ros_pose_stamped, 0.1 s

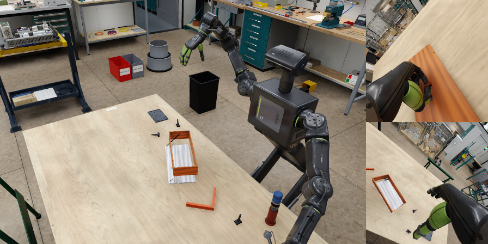R 309 -382 522, 0 0 -100, 100 0 0, 96, tips 15 -12 123, 21 106 124, 4 106 125, -13 107 122, -28 104 102. L 622 481 5, -1 0 -100, -95 30 1, 0, tips 18 -37 107, 19 -54 108, 6 -45 63, -11 -43 56, -22 -42 51. Base. Camera 1136 786 1103, -45 -69 -56, -84 54 2
right_pose: {position: {x: 0.3090, y: -0.3818, z: 0.5217}, orientation: {x: -0.707, y: -0.707, z: 0.000, w: 0.001}}
right_gripper: {position: 0.0960}
right_thumb: {thumb_x: 0.0149, thumb_y: -0.0119, thumb_z: 0.1231}
right_index: {index_x: 0.0211, index_y: 0.1056, index_z: 0.1242}
right_middle: {middle_x: 0.0039, middle_y: 0.1062, middle_z: 0.1253}
right_ring: {ring_x: -0.0126, ring_y: 0.1067, ring_z: 0.1216}
right_little: {little_x: -0.0282, little_y: 0.1043, little_z: 0.1022}
left_pose: {position: {x: 0.6221, y: 0.4805, z: 0.0049}, orientation: {x: 0.591, y: -0.806, z: -0.002, w: 0.003}}
left_gripper: {position: 0.0000}
left_thumb: {thumb_x: 0.0180, thumb_y: -0.0368, thumb_z: 0.1065}
left_index: {index_x: 0.0190, index_y: -0.0541, index_z: 0.1082}
left_middle: {middle_x: 0.0062, middle_y: -0.0450, middle_z: 0.0627}
left_ring: {ring_x: -0.0105, ring_y: -0.0427, ring_z: 0.0561}
left_little: {little_x: -0.0215, little_y: -0.0417, little_z: 0.0506}
base: {forward: 0.0000, left: 0.0000, turn_left: 0.000}

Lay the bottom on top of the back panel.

right_pose: {position: {x: 0.3092, y: -0.3815, z: 0.5217}, orientation: {x: -0.707, y: -0.707, z: -0.001, w: 0.001}}
left_pose: {position: {x: 0.6219, y: 0.4805, z: 0.0096}, orientation: {x: 0.591, y: -0.807, z: -0.001, w: 0.003}}
left_thumb: {thumb_x: 0.0208, thumb_y: -0.0589, thumb_z: 0.0900}
left_index: {index_x: 0.0236, index_y: -0.0329, index_z: 0.0908}
left_ring: {ring_x: -0.0108, ring_y: -0.0430, ring_z: 0.0561}
left_little: {little_x: -0.0212, little_y: -0.0417, little_z: 0.0505}
